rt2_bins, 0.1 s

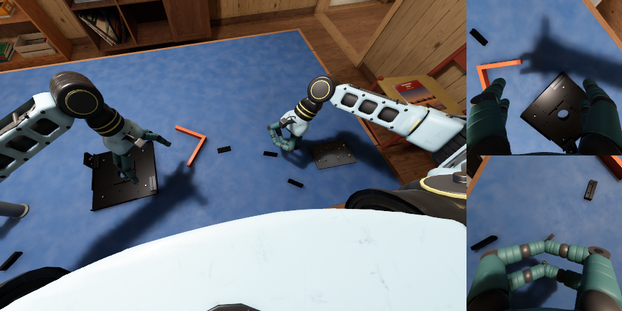R 376 -228 821, -18 45 -87, 93 37 -1, 0, tips 19 -5 109, 19 6 109, -19 5 108, -19 -5 108. L 380 174 901, -15 -15 -98, -71 70 0, 112, tips 19 66 131, 19 -66 131, -19 -66 131, -19 66 131. Base. Camera 114 -14 1360, 43 -10 -90, -22 -97 0

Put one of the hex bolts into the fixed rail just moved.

0 136 144 126 136 130 116 255 128 128 128 128 128 128 128 128 128 128 128 128 128 128 128 128 128 128 0 128 128 128 128 128 128 128 128 128 128 128 128 128 128 128
